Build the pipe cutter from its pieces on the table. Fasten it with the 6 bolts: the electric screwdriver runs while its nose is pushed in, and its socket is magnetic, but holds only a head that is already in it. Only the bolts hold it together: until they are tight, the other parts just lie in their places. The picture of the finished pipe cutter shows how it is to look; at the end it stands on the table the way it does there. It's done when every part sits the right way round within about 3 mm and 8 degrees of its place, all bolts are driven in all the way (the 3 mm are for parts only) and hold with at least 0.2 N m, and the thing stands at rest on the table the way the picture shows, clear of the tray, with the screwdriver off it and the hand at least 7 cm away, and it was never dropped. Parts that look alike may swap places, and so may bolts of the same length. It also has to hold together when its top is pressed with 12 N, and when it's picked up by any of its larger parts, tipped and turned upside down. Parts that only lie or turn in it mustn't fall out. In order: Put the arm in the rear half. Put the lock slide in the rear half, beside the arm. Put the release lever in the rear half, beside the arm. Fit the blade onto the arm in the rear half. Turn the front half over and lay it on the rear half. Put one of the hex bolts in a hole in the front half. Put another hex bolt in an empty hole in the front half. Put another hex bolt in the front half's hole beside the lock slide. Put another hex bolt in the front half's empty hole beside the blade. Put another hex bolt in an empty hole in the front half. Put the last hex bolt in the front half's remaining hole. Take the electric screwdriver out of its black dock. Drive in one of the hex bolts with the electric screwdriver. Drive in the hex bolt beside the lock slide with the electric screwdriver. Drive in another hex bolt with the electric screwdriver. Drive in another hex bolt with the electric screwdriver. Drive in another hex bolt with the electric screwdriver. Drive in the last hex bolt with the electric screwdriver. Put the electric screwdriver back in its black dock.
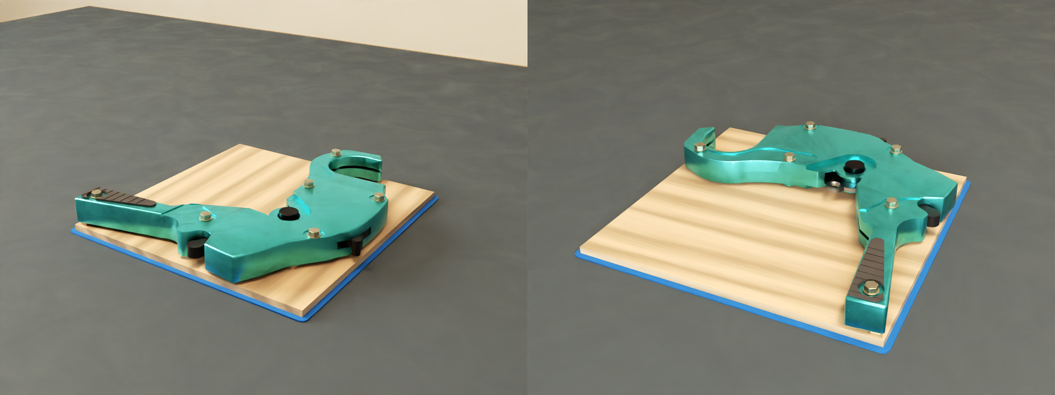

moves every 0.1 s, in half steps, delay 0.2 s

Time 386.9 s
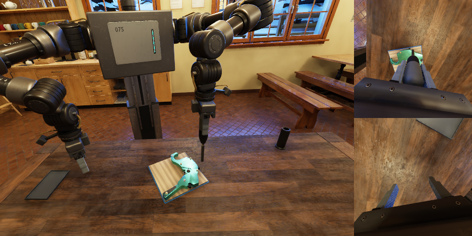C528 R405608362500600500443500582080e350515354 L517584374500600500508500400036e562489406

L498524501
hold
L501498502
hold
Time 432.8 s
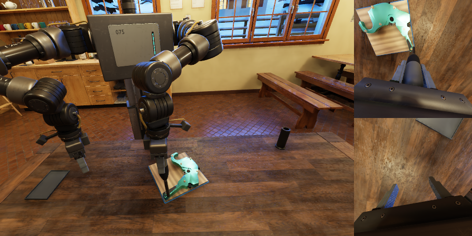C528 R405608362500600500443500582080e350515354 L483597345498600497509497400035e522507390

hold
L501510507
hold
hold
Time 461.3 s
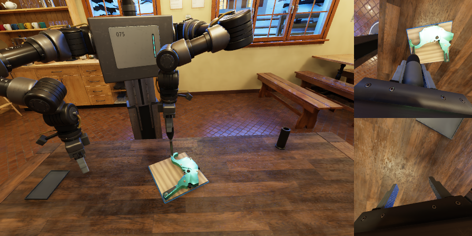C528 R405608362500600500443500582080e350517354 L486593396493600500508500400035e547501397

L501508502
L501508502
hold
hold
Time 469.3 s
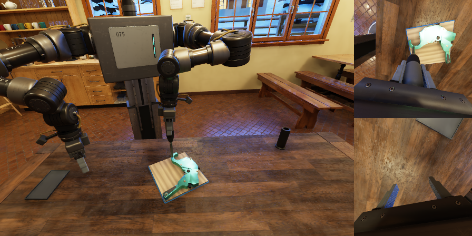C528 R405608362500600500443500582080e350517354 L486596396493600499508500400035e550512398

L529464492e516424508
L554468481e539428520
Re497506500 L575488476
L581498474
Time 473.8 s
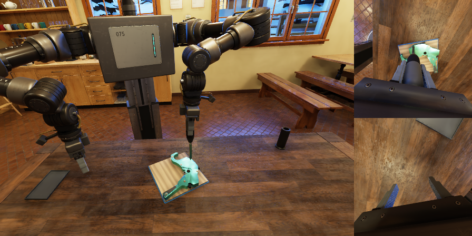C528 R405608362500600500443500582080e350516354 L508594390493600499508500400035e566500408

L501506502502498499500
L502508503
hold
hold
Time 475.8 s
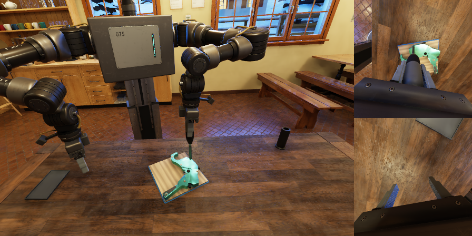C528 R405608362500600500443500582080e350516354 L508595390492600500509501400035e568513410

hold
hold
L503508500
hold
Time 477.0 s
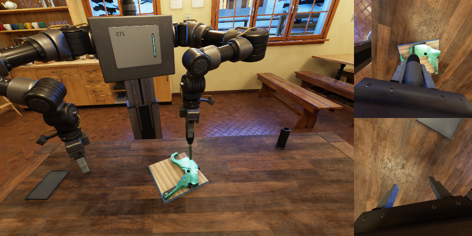C528 R404608362500600500443500582080e350516354 L508596390493600500509500400035e568514410

L501508502
hold
hold
L503508500
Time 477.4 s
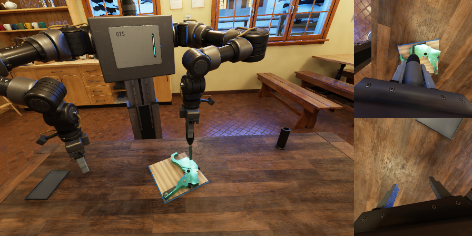C528 R404608362500600500443500582080e350516354 L508597390493600500509500400035e568514410

hold
hold
hold
L501508502
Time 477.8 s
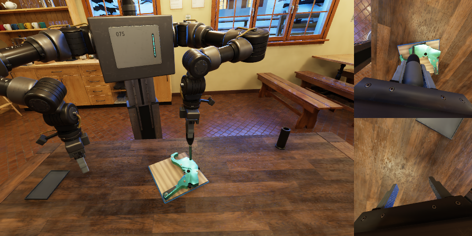C528 R404608362500600500443500582080e350516354 L508597390493600500509501400035e568514410

hold
hold
L503508500
hold
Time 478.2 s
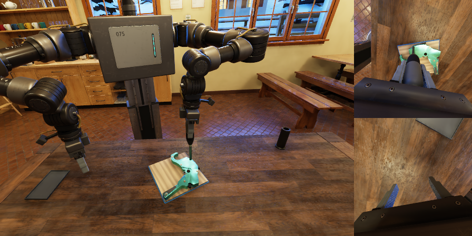C528 R404608362500600500443500582080e350516354 L508597390493600500509500400035e568514410

hold
hold
hold
hold
hold
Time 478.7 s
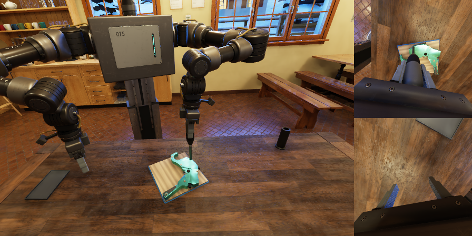C528 R404608362500600500443500582080e350516354 L508597390493600500509500400035e568514410

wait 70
L503502500
L503492500e499480496
L501482502e497460492
L501472502e495446494
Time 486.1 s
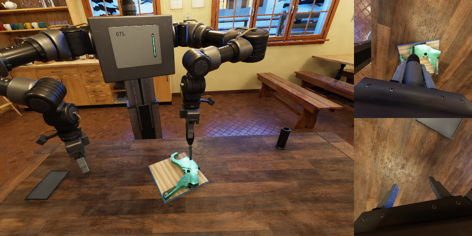C528 R404608362500600500443500582080e350517354 L508596390493600500509500400035e568512410

L507448502e498422497
L518436506e507408509
L544446511
L575466515
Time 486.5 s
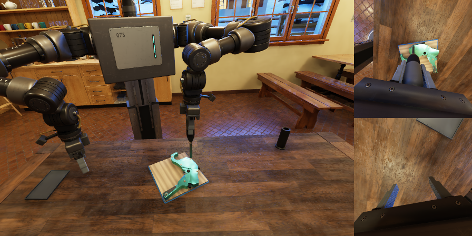C528 R405607362500600500443500582080e350516354 L509589391493600500508500400035e569497410

L595478517e570480570
L600486520
L599484522e563484580
L596480521e552470579
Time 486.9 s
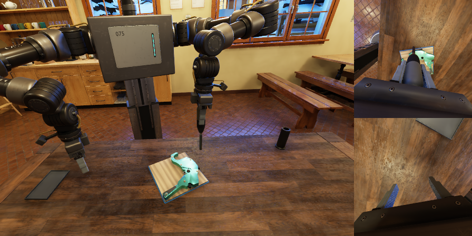C528 R405608362500600500443500582080e350516354 L526582394493600500508500400035e582492424

L595478520e546468578
L597478520
L599486522500500500500
L600488520
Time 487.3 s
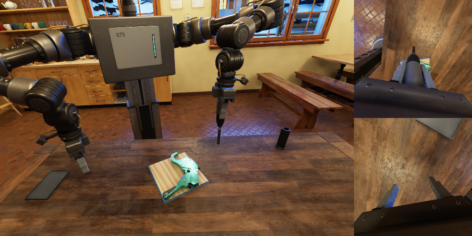C528 R404608362500600500443500582080e350516354 L546578399493600500508500400035e593488441

L600486520e529498572
L597484520
L597482520
L599484522
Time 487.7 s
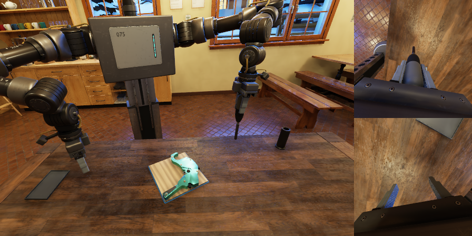C528 R405608362499600500443500582080e350517354 L568576403493600499508500400035e599488457

L599484522e512498547
L597484523
L597484520
L598484517
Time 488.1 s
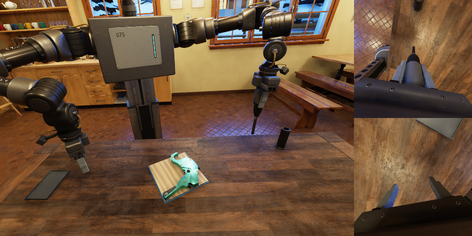C528 R405608362500600500443500582080e350516354 L589573408493600500508500400035e602488468

L596484518
L597488520e498492504
L596492518
L591494515
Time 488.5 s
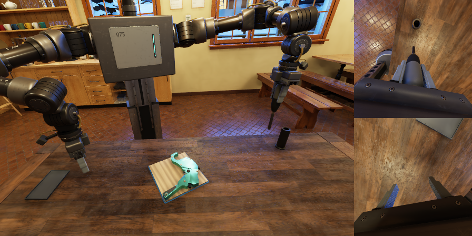C528 R405608362500600500443500582080e350517354 L610570413493600500508500400035e602488471

L573496511
L551498506
L526498500
hold
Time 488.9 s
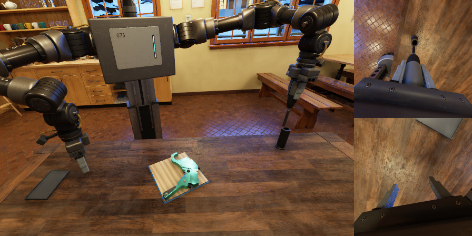C528 R405608362500600500443500582080e350517354 L627570417493600499508500400035e602488467

hold
hold
hold
hold
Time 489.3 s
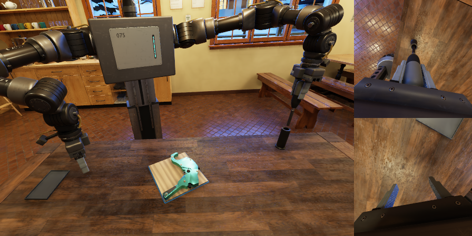C528 R405608362500600500443500582080e350517354 L629570416494600500508500400035e601488467

hold
hold
L498496501
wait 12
L498502501
L498514501
L499528498
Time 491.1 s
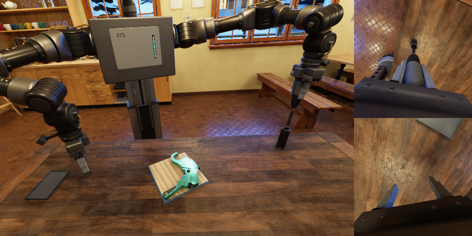C528 R405608362500600500443500582080e350517354 L629570416494600500508500400035e601488467

L499542498
L500550500
L501556502
L500556503
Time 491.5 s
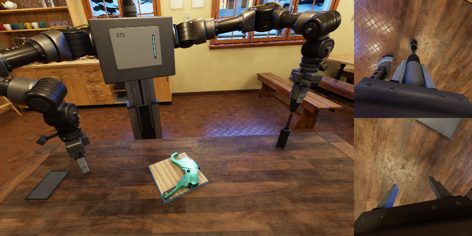C528 R405608362500600500443500582080e350517354 L629577416493600500508500400035e602493466

L498556501
L498554501
L499552498
L499542498
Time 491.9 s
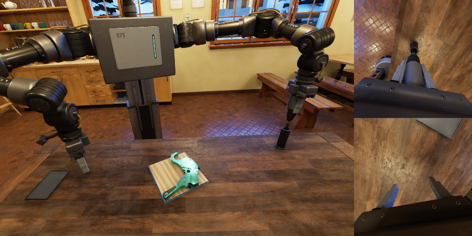C528 R405608362500600500443500582080e350517354 L629590416493600500508500400035e602499464

L499526498
L500514500
L498510501
L497510500
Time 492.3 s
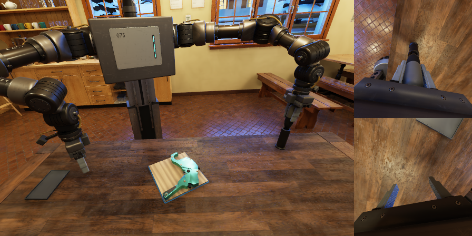C528 R405608362499600500443500582080e350517354 L630599416493600500508500400035e602503462

L500510500
L500508500
hold
hold
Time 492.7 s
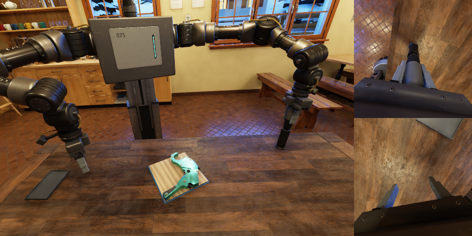C528 R405608362500600500443500582080e350517354 L629601416493600500508500400035e602504462

hold
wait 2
L501502502500500500515
hold
hold
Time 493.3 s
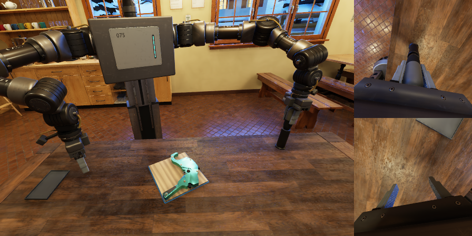C528 R405608362500600500443500582080e350517354 L629601416493600500508500400035e602504462

L500502500
hold
hold
L500496500500500500508
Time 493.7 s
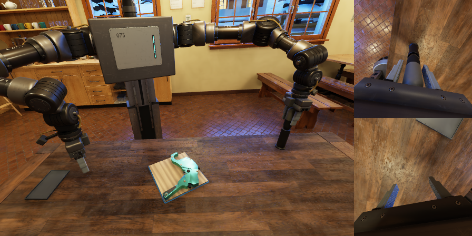C528 R405608362500600500443500582080e350517354 L629602416493600500508500400050e602505462

L498480501
L498462501500500500508
L498446501
L498436501500500500510
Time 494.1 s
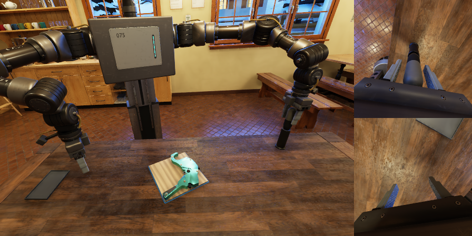C528 R405608362500600500443500582080e350517354 L629598416493600500508500400066e602503463

L500424500
L502418499500500500504
L502430499
L502450499
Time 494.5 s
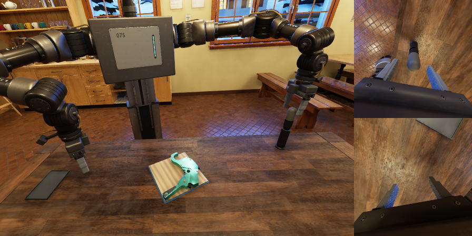C528 R405608362500600500443500582080e350517354 L629582416494600499508500400080e602495466

L500474500
hold
L500500500
hold
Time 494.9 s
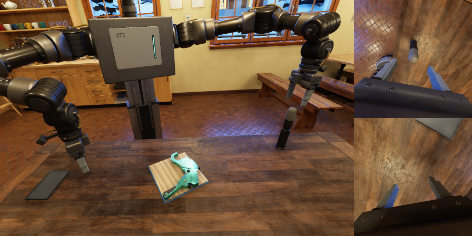C528 R405608362500600500443500582080e350517354 L630575416494600499508500400080e602492467

L500500500
hold
hold
hold
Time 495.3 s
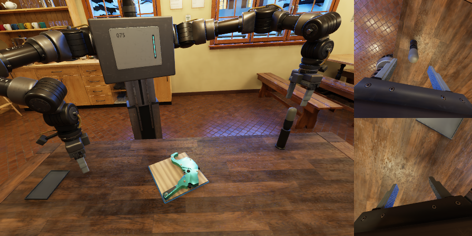C528 R405608362500600500443500582080e350517354 L630575416494600499508500400080e602492466

hold
hold
hold
hold
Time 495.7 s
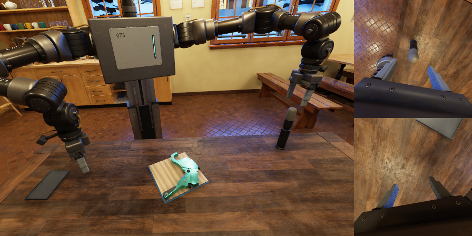C528 R405608362500600500443500582080e350517354 L630575416494600499508500400080e602492466

done
